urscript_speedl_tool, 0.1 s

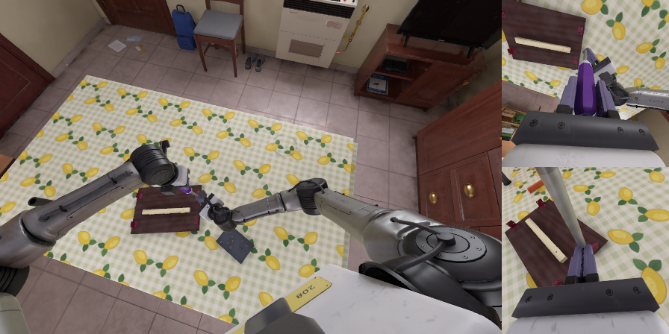R -216 771 151, -71 46 53, 60 0 80, 2. L -230 565 160, 1 100 1, 100 -1 5, 29. Base. Camera 876, 0 93 36, 100 0 0

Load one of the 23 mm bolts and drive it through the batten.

speedl(in_tool([0.000, 0.000, 0.000, 0.02, 0.02, 0.04]), a=5) # right
rq_move(213) # right
speedl(in_tool([0.000, 0.000, 0.000, 0.00, 0.00, 0.00]), a=5) # left
rq_move(255) # left
set_base([0.000, 0.000, 0.00])
